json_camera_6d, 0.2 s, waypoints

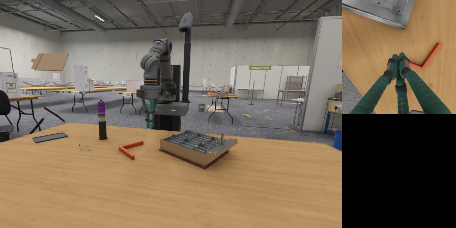R -104 58 814, -3 98 19, 31 19 -93, 6. Base. Camera 1086, 2 -98 -19
{"arm": {"position": [-0.104, 0.058, 0.814], "rotation": [0.950, -0.032, 0.310, 0.311, 0.186, -0.932], "gripper": 0.006}, "base": [0.000, 0.000, 0.000]}

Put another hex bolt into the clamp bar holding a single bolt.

{"arm": {"position": [-0.054, 0.058, 0.819], "rotation": [0.949, -0.040, 0.313, 0.315, 0.188, -0.930], "gripper": 0.000}, "base": [0.000, 0.000, 0.000]}
